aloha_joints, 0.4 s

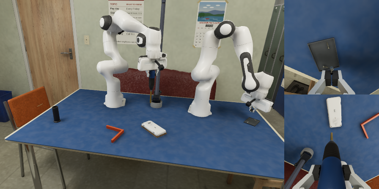R joints 33 -22 19 135 7 66 7, 323 -9 365, 0 -1 -100, 64 -76 1, 37. L joints -45 1 -32 159 -3 27 57, 135 709 100, -5 -11 -99, -74 -66 12, 2. Camera 1489 129 681, -92 -16 -36, -18 98 2
[-0.788, 0.011, -0.562, 2.782, -0.050, 0.478, 0.993, 0.02, 0.567, -0.378, 0.330, 2.360, 0.130, 1.145, 0.122, 0.46]

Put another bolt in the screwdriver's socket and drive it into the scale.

[-0.651, -0.029, -0.440, 2.750, 0.022, 0.710, 1.041, 0.04, 0.567, -0.380, 0.329, 2.359, 0.130, 1.147, 0.122, 0.34]
